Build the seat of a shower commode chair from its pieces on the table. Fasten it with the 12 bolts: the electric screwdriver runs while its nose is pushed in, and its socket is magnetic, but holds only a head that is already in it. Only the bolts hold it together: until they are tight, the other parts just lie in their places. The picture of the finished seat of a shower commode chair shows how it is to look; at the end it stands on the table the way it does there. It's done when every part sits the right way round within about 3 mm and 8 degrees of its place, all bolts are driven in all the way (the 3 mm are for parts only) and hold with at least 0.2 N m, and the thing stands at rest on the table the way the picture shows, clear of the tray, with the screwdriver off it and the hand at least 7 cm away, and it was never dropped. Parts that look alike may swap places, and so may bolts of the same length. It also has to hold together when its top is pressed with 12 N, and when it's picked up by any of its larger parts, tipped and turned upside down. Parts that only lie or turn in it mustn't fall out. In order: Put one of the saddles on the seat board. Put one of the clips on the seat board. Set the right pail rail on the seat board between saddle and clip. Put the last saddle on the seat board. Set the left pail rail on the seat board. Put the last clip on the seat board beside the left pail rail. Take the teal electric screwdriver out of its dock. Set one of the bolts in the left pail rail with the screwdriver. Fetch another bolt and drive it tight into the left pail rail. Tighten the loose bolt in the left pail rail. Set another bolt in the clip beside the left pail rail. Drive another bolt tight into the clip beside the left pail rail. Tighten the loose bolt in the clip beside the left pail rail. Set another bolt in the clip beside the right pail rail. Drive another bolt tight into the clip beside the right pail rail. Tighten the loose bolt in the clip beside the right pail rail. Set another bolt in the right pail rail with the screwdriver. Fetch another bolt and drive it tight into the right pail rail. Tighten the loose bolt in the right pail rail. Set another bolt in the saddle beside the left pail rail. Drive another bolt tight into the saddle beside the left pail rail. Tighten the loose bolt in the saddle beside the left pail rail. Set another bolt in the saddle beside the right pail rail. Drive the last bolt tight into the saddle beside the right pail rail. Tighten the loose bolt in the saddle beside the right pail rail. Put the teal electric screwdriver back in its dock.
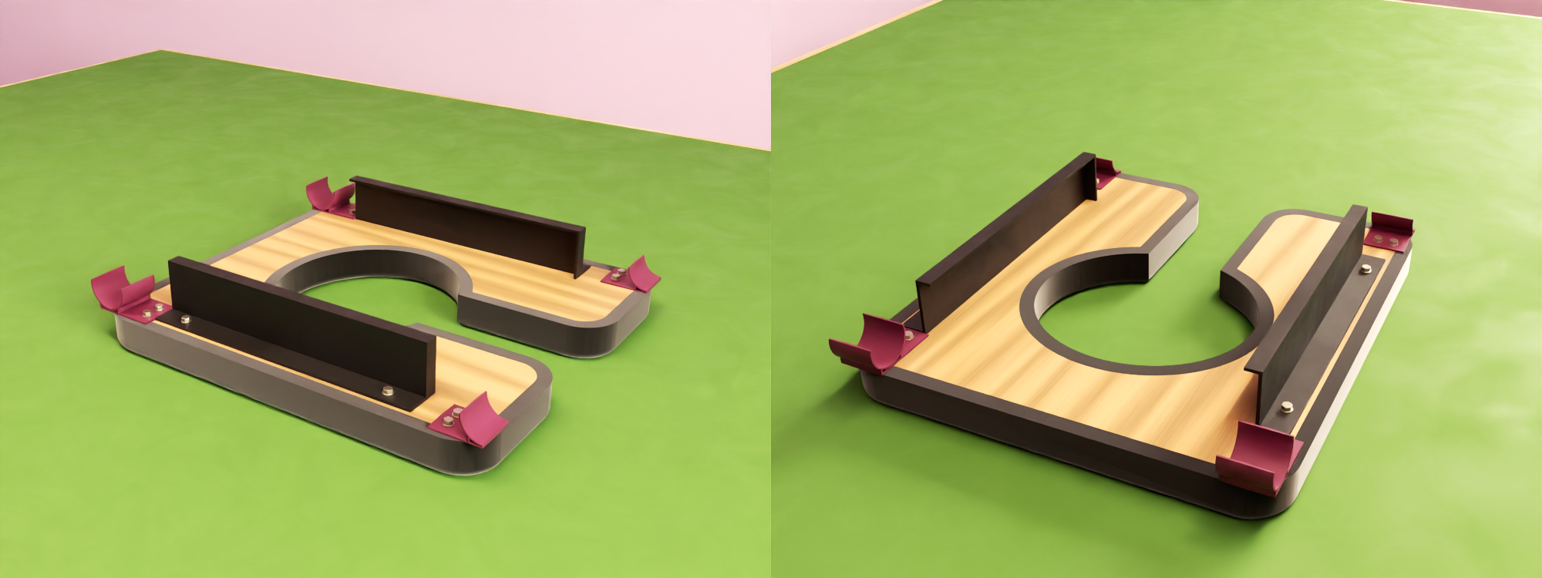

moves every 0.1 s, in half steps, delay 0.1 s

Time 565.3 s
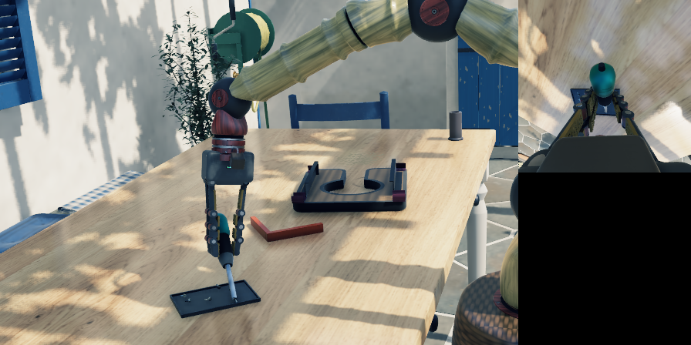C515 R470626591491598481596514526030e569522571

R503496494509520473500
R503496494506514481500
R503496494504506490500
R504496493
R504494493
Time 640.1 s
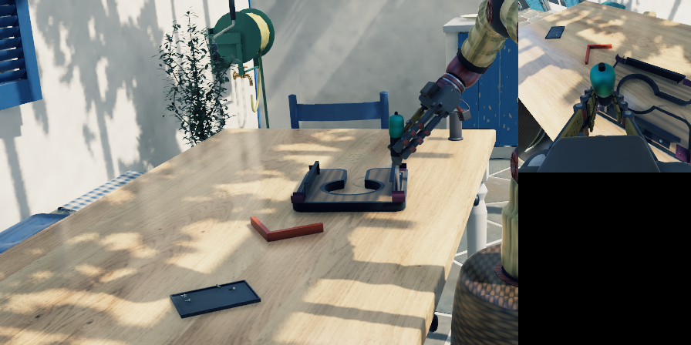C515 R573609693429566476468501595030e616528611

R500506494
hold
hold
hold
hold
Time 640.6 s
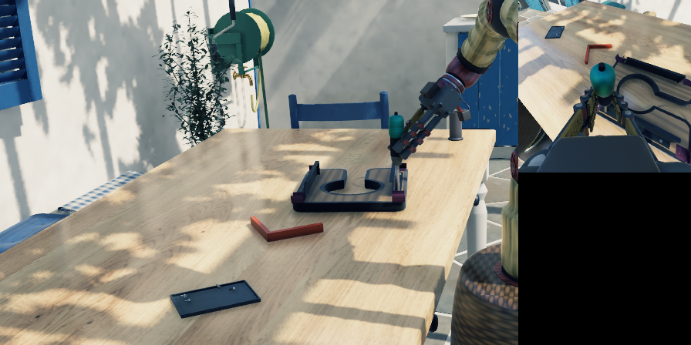C515 R573609693429567476468501595030e616528611

hold
hold
hold
hold
hold
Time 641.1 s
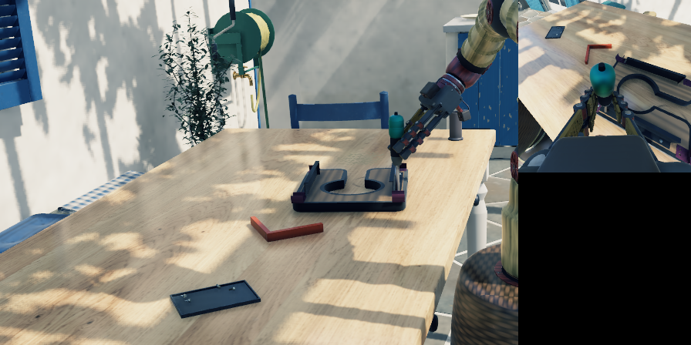C515 R573610693429567476468501595030e616528611

hold
hold
hold
hold
hold
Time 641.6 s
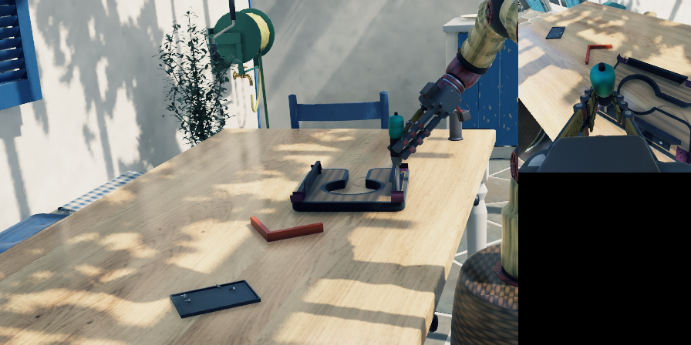C515 R573610693429566475468501595030e616528611

hold
hold
R501502496
R501498496501500499500
R504494493504500501500
R512498484512500511500
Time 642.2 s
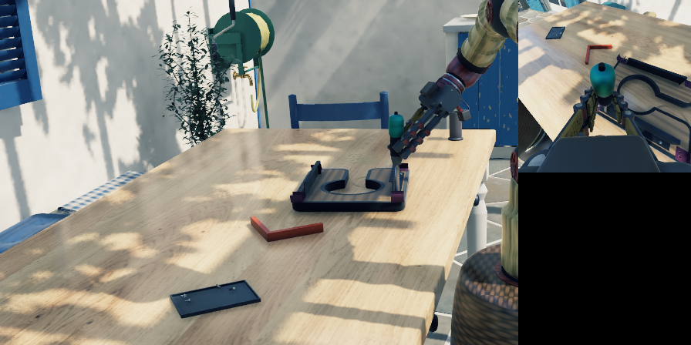C515 R573609693429566476468500595030e616528610

R520502478518500519500
R526504475522500523500
R525506476522500523500
R525508476522498523500
R525506476521498522500
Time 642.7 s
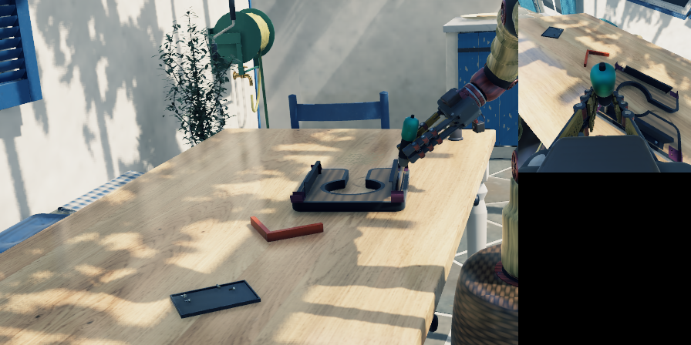C515 R578610688417554488471477593030e620528603

R519502482516498518500e515500495
R514496488512498511500
R507490493504498504500
R503492494
hold
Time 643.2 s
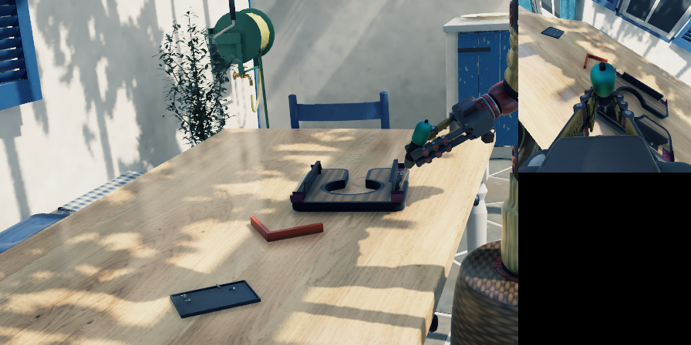C515 R582611684411545492474464590030e623529601

hold
hold
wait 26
R503490497
R503482497e500488503
R501464496500498500500e500472503
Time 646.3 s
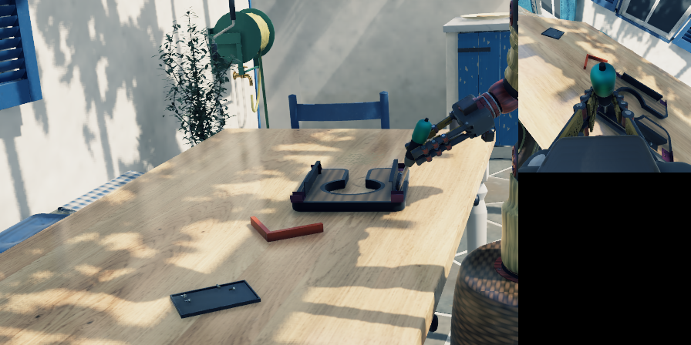C515 R582609684411545492474464590030e623528600

R497446494500496500500
R484438488499490499500
R468436478496482496500
R448440471494474495500
R431454463494470495500
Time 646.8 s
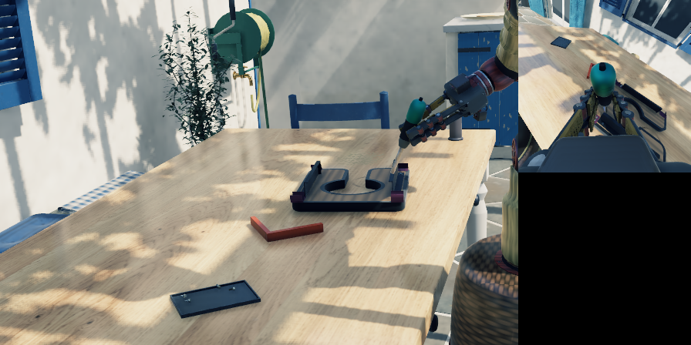C515 R577596682414547483465467587030e621522599

R418468456494470495500
R412476454494472495500
R413482444496474496500
R416486435497476494500
R417490431497478494500
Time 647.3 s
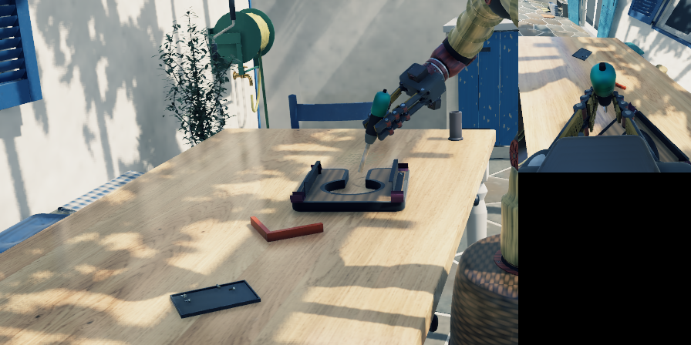C515 R555590669424551459441473576030e612518600

R420492431497478494500
R420494433498480496500
R420494433498480496500e466502487
R422496428498480496500
R425498422498482496500
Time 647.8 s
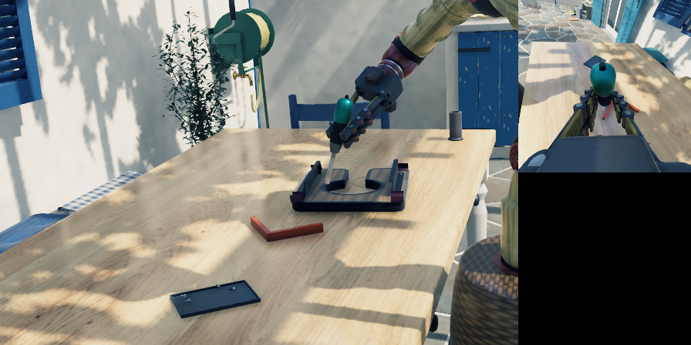C515 R533590652437554445426479564030e603516595

R428498419498482496500
R431500416498482496500
R431502419498482496500
R428502422500482494500
R422502428500482494500
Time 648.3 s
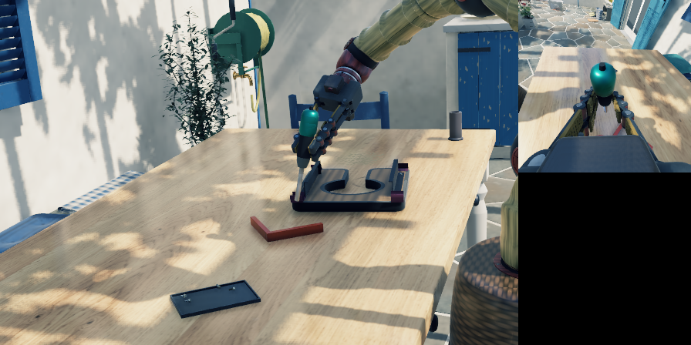C515 R513591631450557434415483550030e595515590

R418502429500482494500e453514500
R420506431500482494500
R421508432500482494500
R424504432501482496500
R424504429501482496500
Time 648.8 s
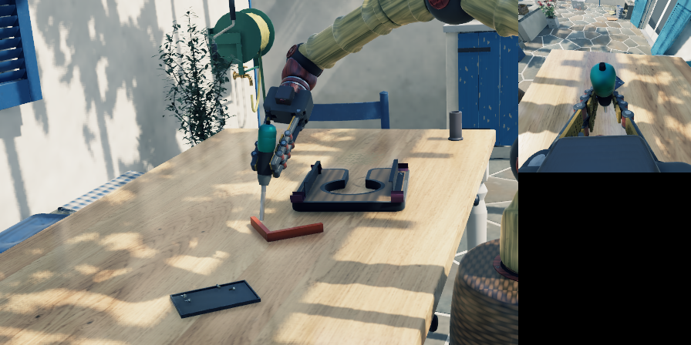C515 R492593613467560427407489534030e583517590

R424506429501484496500
R421508432501484496500
R418512432501482496500
R418516432503480494500
R421522432503480494500
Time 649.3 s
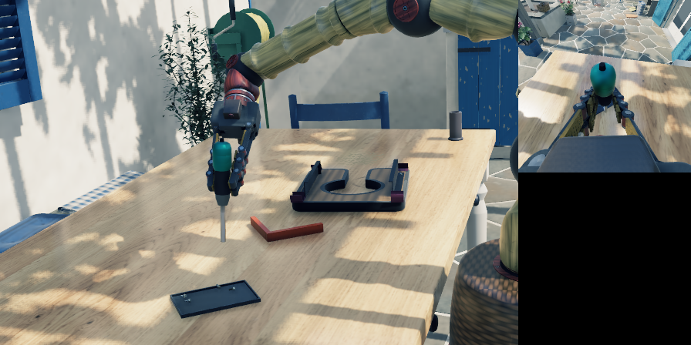C515 R468597593486564424401496515030e562523589

R425526430504480496500
R436532437504480496500e419556493
R449536449503482497500
R465538467500486497500
R478530482501492499500
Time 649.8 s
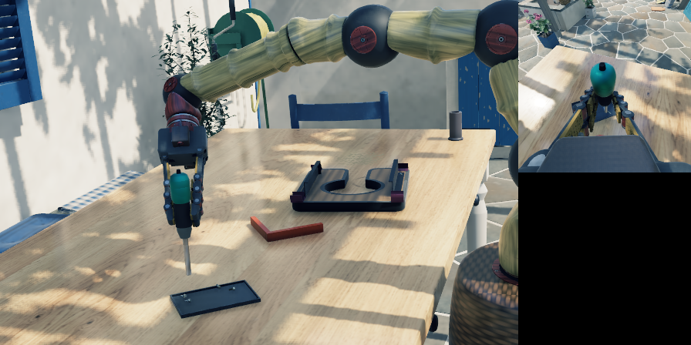C515 R453606579502566425400500498030e546532588

R493522493501496499500
R501510499
hold
R503498503
hold
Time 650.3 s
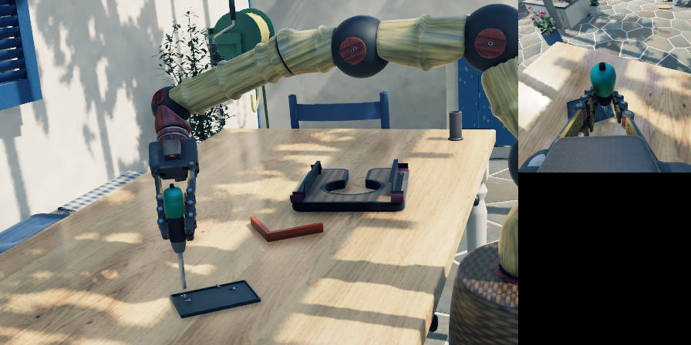C515 R451610577505567426400501495030e541536587

hold
hold
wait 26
R504502501499500501500
R504506501
R503510503
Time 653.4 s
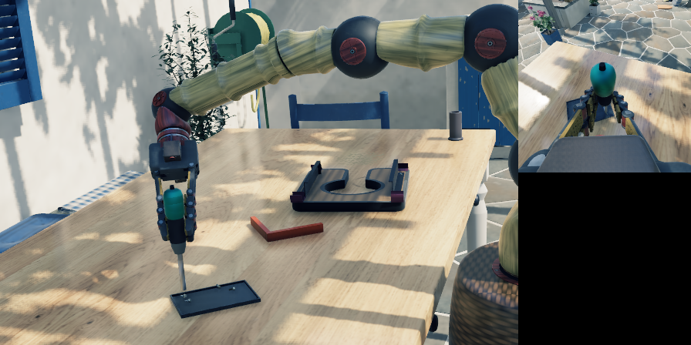C515 R451612577504567426400501495030e541537587

R503508503
R503506503
R506500500500502503500
R510498498501510501500
R514498497500518500500
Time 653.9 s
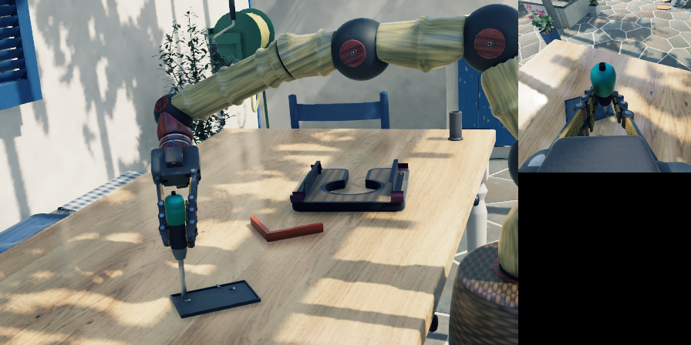C515 R451614577503567425400500496030e541538588

R517498497499524499500
R518498495500526500500
R517498494501528499500
R518498492501528499500
R517498494499528499500
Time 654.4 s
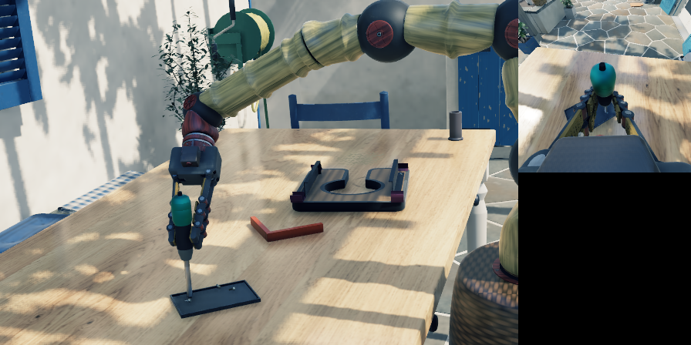C515 R455614576485567427402500520030e553530584

R518498495499528499500
R518498495500528500500
R518498492501528499500
R518496492501524499500
R514496494500520497500
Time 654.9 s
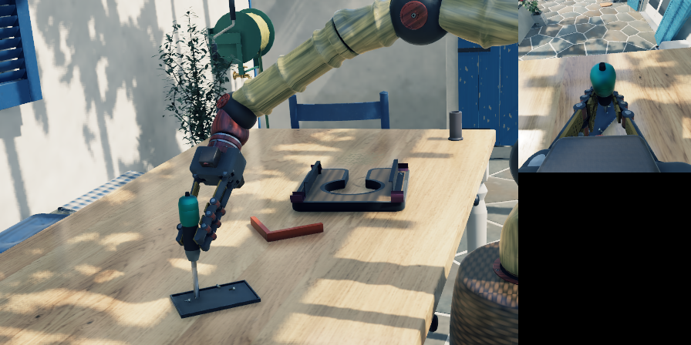C515 R459614574466567433411500545030e566523579

R508490497499512499500
R503486497501502499500
R497480489510488495500
R495480476522478491500
R492486462534466488500
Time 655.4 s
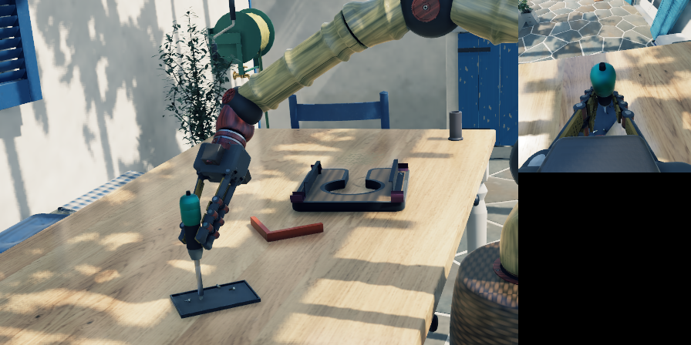C515 R459612572468571437411500546030e570520576

R494496451543458486500
R498502446548456487500
R505506445551456490500e467502450
R515512446551456495500
R524516448551456498500
